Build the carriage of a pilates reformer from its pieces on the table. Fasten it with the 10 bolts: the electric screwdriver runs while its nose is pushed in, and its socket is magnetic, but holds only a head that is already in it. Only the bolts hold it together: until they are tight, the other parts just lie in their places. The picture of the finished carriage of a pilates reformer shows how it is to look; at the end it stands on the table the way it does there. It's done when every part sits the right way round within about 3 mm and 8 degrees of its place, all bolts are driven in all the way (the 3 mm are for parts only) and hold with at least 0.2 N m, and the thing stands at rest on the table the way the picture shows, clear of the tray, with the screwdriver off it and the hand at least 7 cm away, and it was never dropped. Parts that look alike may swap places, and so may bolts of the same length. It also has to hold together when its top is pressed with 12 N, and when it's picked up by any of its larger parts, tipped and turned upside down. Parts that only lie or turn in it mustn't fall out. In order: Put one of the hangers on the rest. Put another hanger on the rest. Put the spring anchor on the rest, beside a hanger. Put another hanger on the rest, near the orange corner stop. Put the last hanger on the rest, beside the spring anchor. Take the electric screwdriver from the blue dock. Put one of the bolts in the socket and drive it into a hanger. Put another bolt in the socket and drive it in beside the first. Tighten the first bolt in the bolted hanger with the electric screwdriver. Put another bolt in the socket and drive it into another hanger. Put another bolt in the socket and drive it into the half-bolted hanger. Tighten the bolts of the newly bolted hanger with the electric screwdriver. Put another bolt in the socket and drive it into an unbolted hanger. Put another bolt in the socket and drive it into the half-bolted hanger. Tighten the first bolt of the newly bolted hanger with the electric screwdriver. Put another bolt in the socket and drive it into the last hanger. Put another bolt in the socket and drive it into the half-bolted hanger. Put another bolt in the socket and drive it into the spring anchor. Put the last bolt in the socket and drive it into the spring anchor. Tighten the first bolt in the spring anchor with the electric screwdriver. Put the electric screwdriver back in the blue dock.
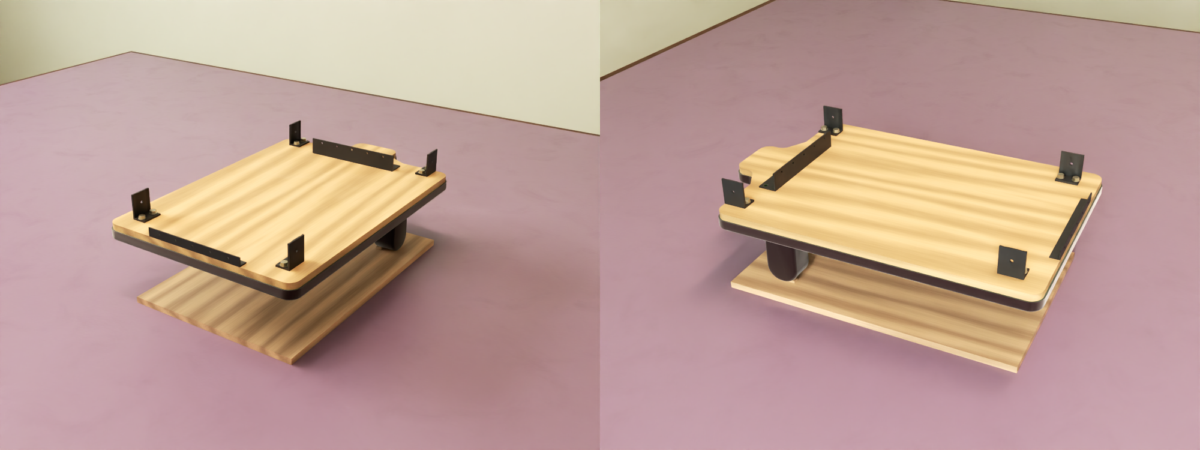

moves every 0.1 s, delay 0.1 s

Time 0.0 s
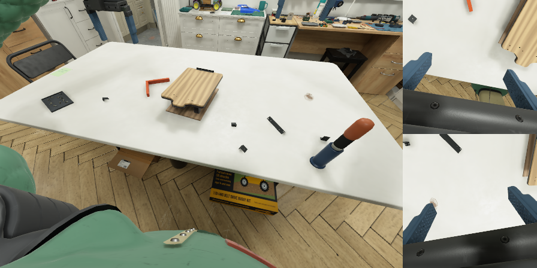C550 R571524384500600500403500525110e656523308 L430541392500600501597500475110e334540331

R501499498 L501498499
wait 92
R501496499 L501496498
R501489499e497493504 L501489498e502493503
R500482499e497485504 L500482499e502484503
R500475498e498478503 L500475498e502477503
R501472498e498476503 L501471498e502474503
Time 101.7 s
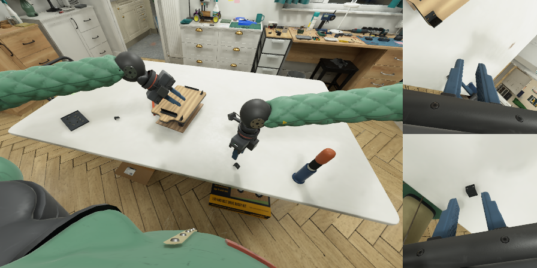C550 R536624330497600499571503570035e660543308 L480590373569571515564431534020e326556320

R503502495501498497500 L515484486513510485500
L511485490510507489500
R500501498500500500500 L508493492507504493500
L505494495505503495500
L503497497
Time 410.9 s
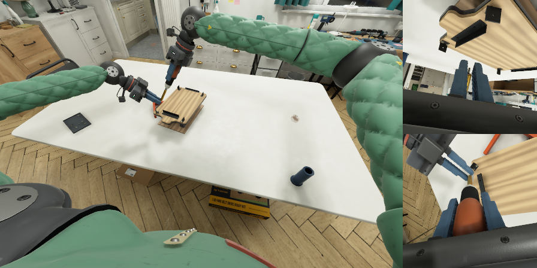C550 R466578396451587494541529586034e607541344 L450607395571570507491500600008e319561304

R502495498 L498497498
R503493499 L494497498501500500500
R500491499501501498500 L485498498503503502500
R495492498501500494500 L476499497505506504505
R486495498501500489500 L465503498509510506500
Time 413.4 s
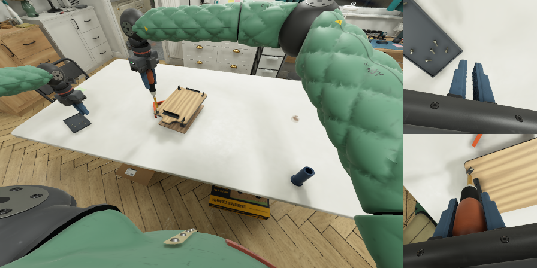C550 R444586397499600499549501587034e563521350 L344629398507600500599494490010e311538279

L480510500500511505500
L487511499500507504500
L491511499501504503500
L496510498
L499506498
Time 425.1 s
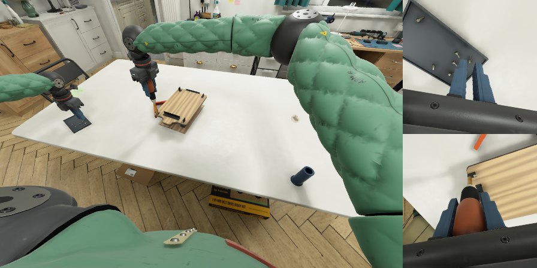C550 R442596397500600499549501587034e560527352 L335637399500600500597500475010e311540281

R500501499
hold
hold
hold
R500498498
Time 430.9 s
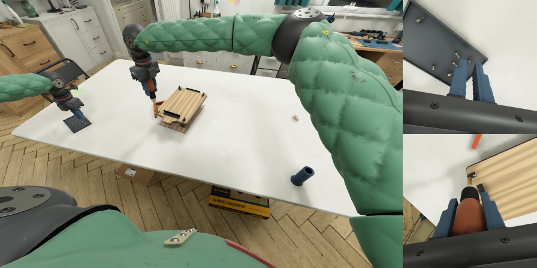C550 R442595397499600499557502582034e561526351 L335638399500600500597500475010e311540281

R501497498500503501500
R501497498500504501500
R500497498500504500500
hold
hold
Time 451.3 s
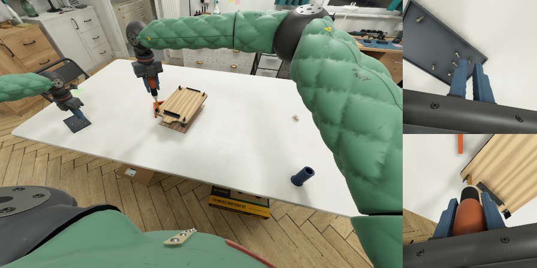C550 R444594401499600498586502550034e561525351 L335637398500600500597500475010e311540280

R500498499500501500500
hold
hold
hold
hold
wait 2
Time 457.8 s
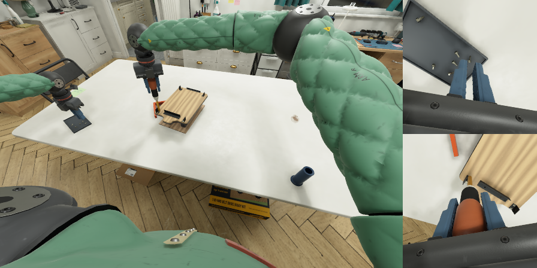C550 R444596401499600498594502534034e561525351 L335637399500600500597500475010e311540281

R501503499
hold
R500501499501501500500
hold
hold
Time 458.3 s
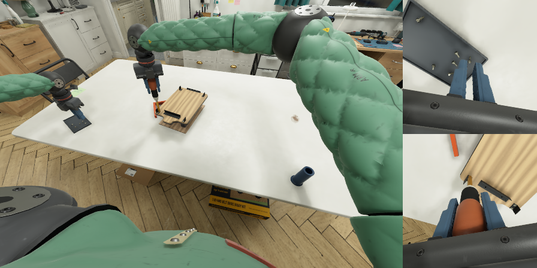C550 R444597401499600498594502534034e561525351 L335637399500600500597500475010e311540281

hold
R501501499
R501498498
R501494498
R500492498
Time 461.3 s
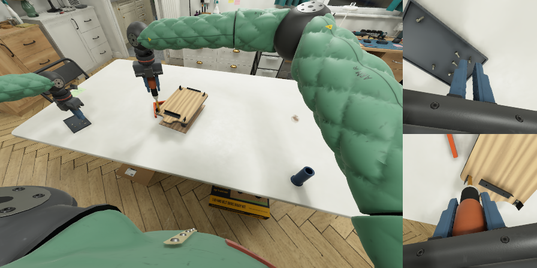C550 R444595401499600498597502526034e561524351 L335637398500600500597500475010e311540280

R501502500500501501500
R501496500500502500500
R501495499500502500500
R501494498501503500500
R501494498501503500500
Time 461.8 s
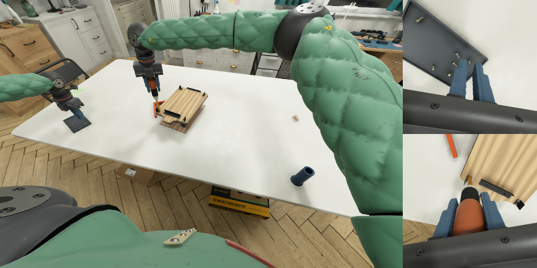C550 R444595401498600497597502523034e561524351 L335638398500600500597500475010e311540281

R501494498501503500500
R501495498500504500500
hold
R501497499500502500500
hold
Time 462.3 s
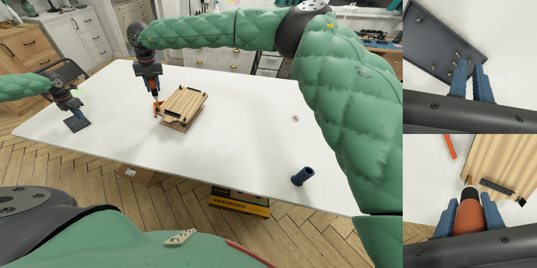C550 R444595401498600498598502518034e562523351 L335637398500600500597500475010e311540280

hold
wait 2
R501496498500500500500
R501501499
R501508499
R501505499
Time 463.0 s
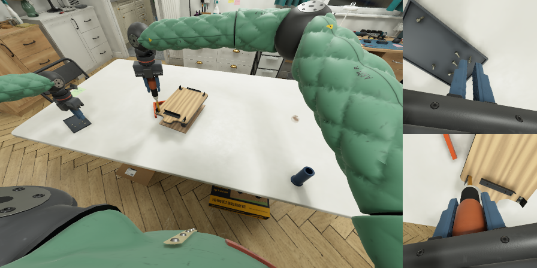C550 R444596401498600498598502517034e562524351 L335637398500600500597500475010e311540280

R501496499
R501493499500502500500
R501495499500503500500
R501495498500503500500
R501495498500503500500
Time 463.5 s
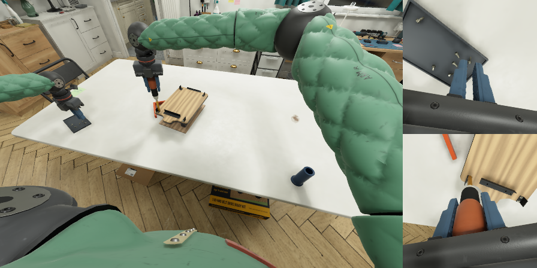C550 R444595401498600498599502515034e562524351 L335638398500600500597500475010e311540280

R501495498500503500500
R501496498500504500500
R501496498
hold
R501496499
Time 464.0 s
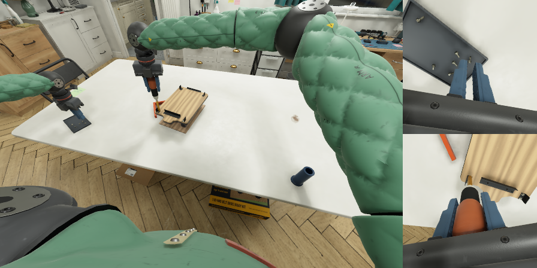C550 R444595401498600498599502510034e562523351 L335637398500600500597500475010e311540280

hold
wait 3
R501501499
R501507499500501500500
R501503499
R501495499
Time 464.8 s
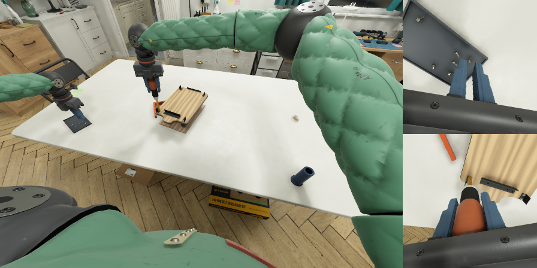C550 R444596401498600498600503509034e562524351 L335637398500600500597500475010e311540281

R501499499500500500500
hold
hold
hold
hold
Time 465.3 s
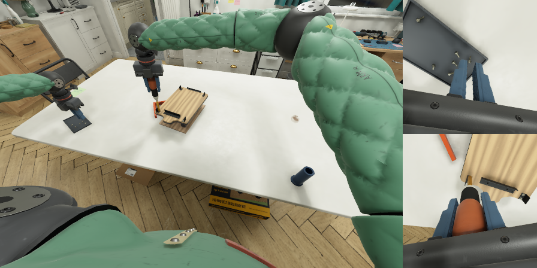C550 R444596401498600498600502510034e562524351 L335637398500600500597500475010e311540281

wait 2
R501499499
R501496498
R501495498
R501494498501498500500
R500493499
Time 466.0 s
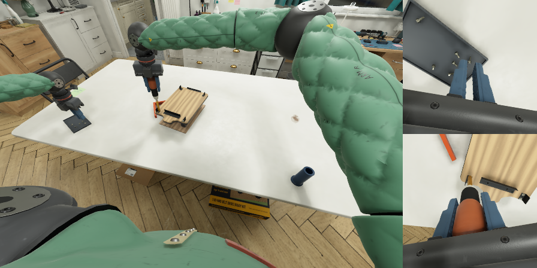C550 R444595401498600498599502510034e562523351 L335638398500600500597500475010e311540280

R500493499500500500500
R500495498
R501495499
R501495499
R501495499
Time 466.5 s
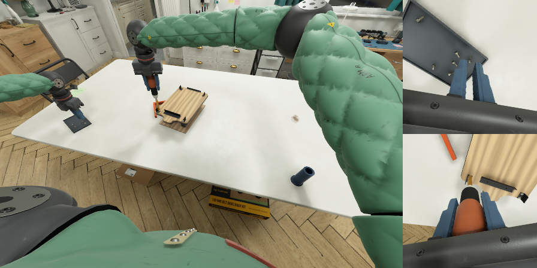C550 R444593401498600498599502511034e561523351 L335637398500600500597500475010e311540280

hold
hold
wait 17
R500497497
R499497494
R498497492
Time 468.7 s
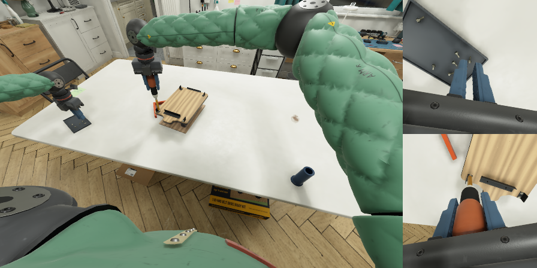C550 R444593401498600498599502511034e561522351 L335637398500600500597500475010e311540280

R498497491500501500500
R499498493
R500500496500501500500
R501501498
R501501499500501500500
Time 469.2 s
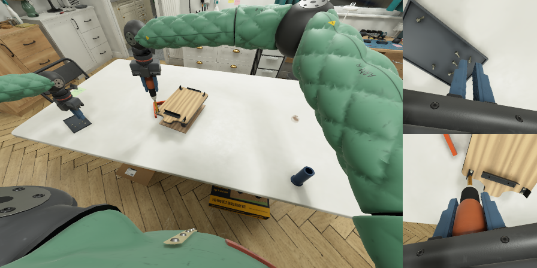C550 R443594398498600498600502509034e561522351 L335637398500600500597500475010e311540280

R502500499
R502499498
R502498498500501501500
R501498499
R500498500500501500500
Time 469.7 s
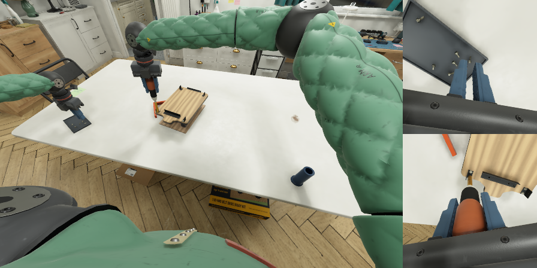C550 R443595398498600498600503508034e562522351 L335637398500600500597500475010e311540280

R499498498
R499498497501501500500
R501498498
R502501499500501500500
R502508499
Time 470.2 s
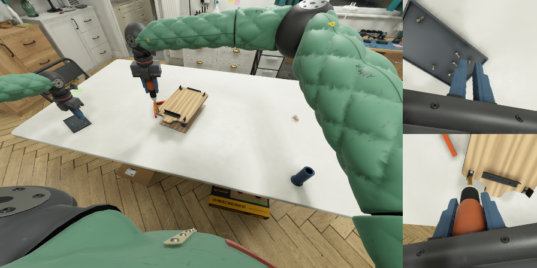C550 R443595398498600498600503506034e562522351 L335637398500600500597500475010e311540280

R501508499500501500500
R501499499
R501498499500500500500
hold
hold
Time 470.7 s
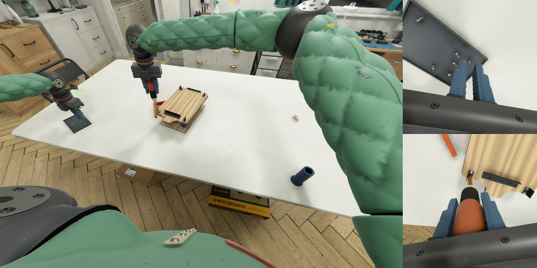C550 R443596398497600498600503506034e562523351 L335638399500600500597500475010e311540281

hold
hold
hold
hold
R500498499 L501500498
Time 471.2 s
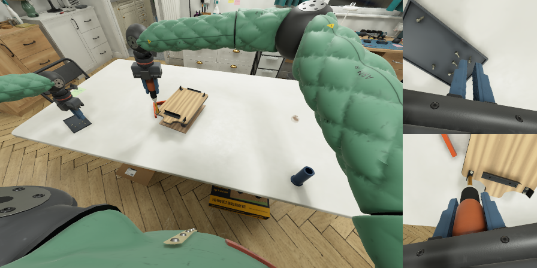C550 R443596398497600498600503506034e562523351 L335637398500600500597500475010e311540281

R501495499 L501506497500499500500
R501493499 L501511497
R501492499501498500500 L501512497500498500500
L501510497
R500493498501500500500 L501508497
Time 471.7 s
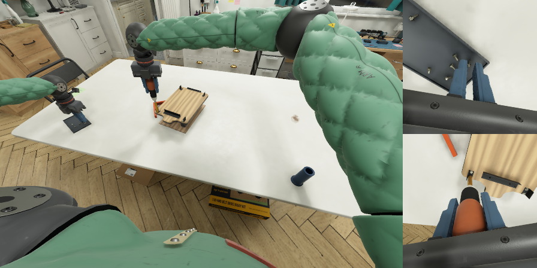C550 R443595398497600498600503507034e562523351 L335642398500600500597500477010e311541281

R500493498 L501506498
R501492499 L500505498
R502493499 L500503498
hold
hold
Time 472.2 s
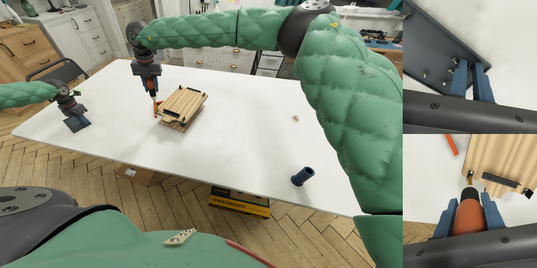C550 R443593398495600497600505507034e563523350 L335646397500600500597500477010e312542282

R501496499 L501498499501500500489
hold
R501496499501499498500
hold
hold
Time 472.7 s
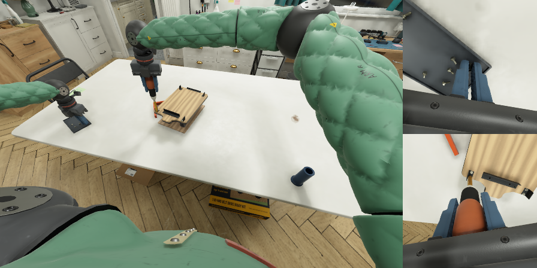C550 R443593398496600497600505508034e563523351 L335646397500600500597500477006e312541282

hold
hold
hold
hold
hold
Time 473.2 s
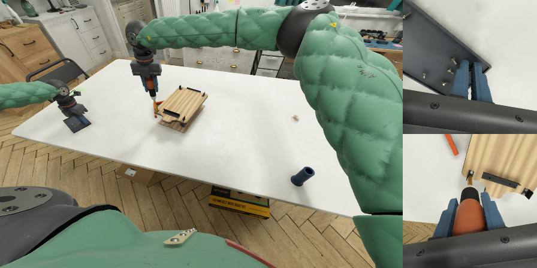C550 R443593398496600497600504508034e563523350 L335646397500600501597500477006e312541282

hold
hold
hold
R502497499
R502500498502499498500
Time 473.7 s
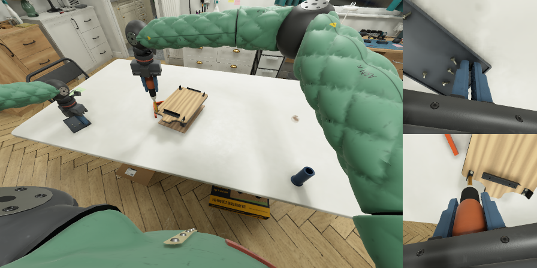C550 R443593398496600497600504508034e563523351 L335646397500600501597500477006e312541282

R502500499502500498500
R502498499501502499500
R501496499500503499500
R501496499500503499500
R501495499
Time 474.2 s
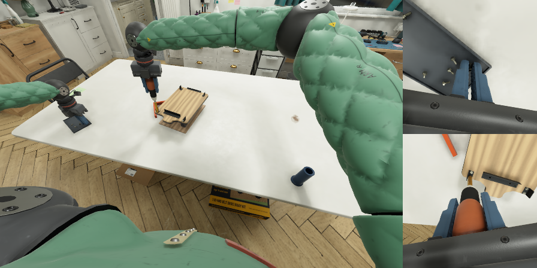C550 R443595398497600498600503506034e562523351 L335646397500600501597500477006e312541282

R502494498501499499500
hold
hold
hold
hold
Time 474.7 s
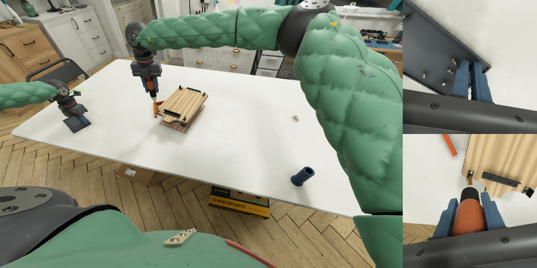C550 R443594398497600498600503506034e562522350 L335646397500600501597500477006e311541282

hold
hold
hold
R501497499501501499500
R501498500501503499500
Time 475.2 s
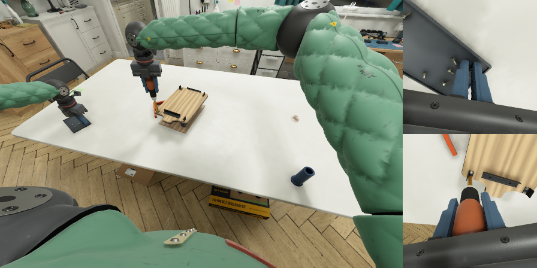C550 R443594398497600498600503506034e562522350 L335646397500600501597500477006e312541282

R501498500501502499500
R502497499501499499500
R502497499501497499500
R502496500501497499500
hold
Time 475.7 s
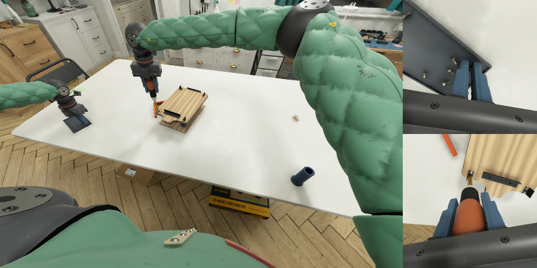C550 R443594398497600498600503506034e562522351 L335646397500600501597500477006e312541282

R502495499501500499500
R501495498501501499500
hold
R501495499
hold
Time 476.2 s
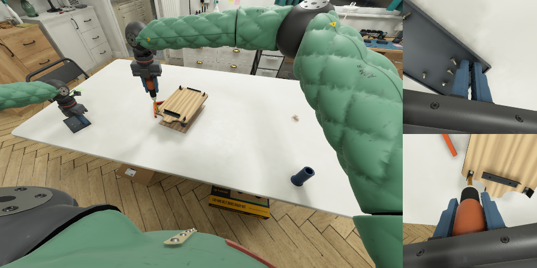C550 R443594398497600498600503506034e562522350 L335646397500600501597500477006e312541282

hold
hold
hold
R501497499501497499500
R501498499501495499500
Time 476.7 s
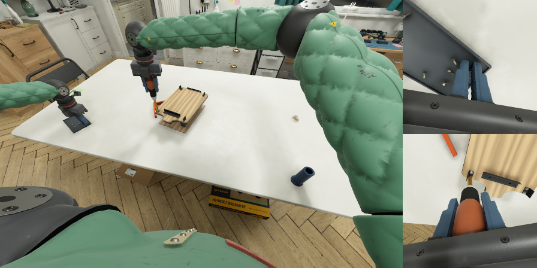C550 R443594398497600498600503506034e562522350 L335646397500600501597500477006e312541282

R501498499501498499500
R502497499501503499500
R502497499501505499500
R502497499501505499500
R501496499501502499500
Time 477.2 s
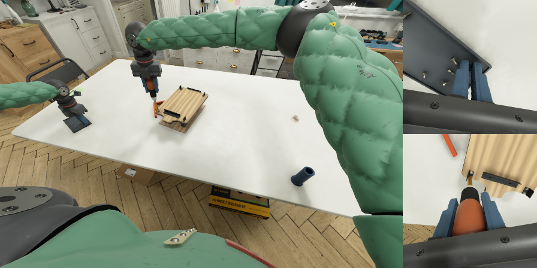C550 R443594398497600498600503505034e562522351 L335646397500600501597500477006e312541282

R501495499501498499500
hold
R501495498
hold
hold
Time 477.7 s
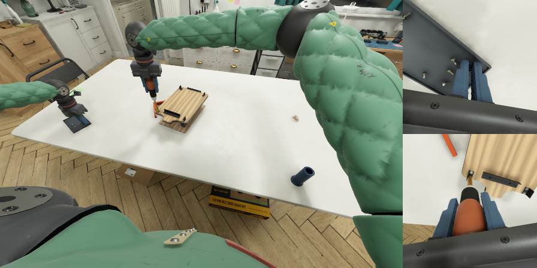C550 R443594398497600498600503506034e562522350 L335646397500600501597500477006e312541282

hold
hold
R501496499501501499500
R501497499501504499500
R501498499
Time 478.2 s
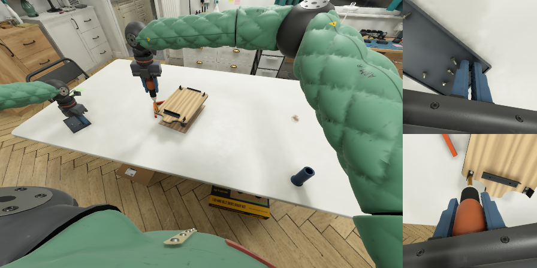C550 R443594398497600498600503505034e562522350 L335646397500600501597500477006e312541282

R501497500500499499500
R501497500500496499500
R502497499501495499500
R502496498
R502495499500500499500
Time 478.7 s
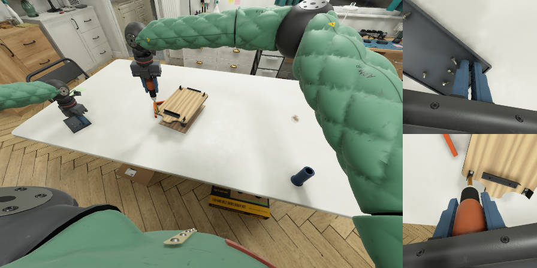C550 R443594398497600498600503508034e562522351 L335647397500600500597500477006e312541282

R502495499501502499500
R502495499
hold
hold
hold
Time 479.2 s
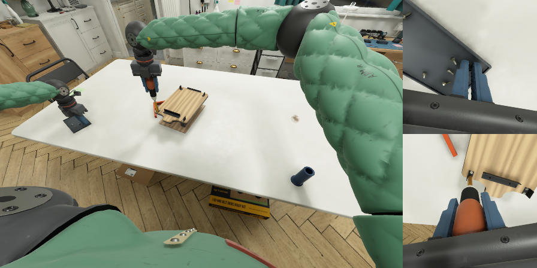C550 R443594398497600498600503506034e562522350 L335646397500600501597500477006e312541282

hold
hold
hold
R501497499
R500501498
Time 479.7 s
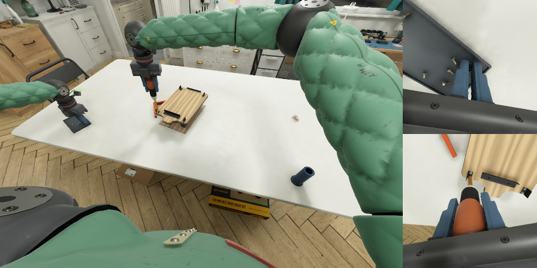C550 R443594398498600499600502506034e562522350 L335646397500600501597500477006e311541282

R500503498
R501501499
hold
hold
hold
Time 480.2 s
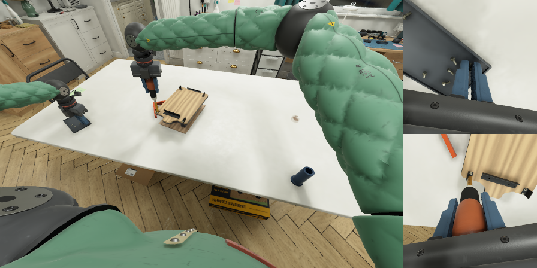C550 R443595398498600499600502506034e561522351 L335647397500600501597500477006e312542282

hold
hold
hold
hold
hold
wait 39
